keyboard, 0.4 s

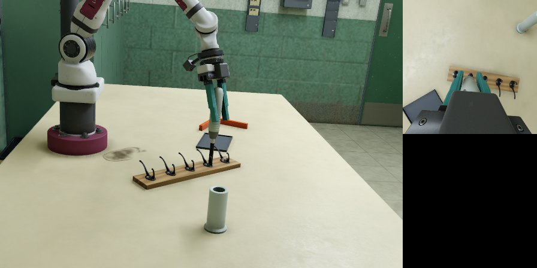R 76 339 1215, 22 94 -27, -72 -3 -70, 30. Camera 1252, 2 31 95, 100 -8 0

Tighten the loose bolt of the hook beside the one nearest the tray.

> d18 f1 w16 k6 j8 x30
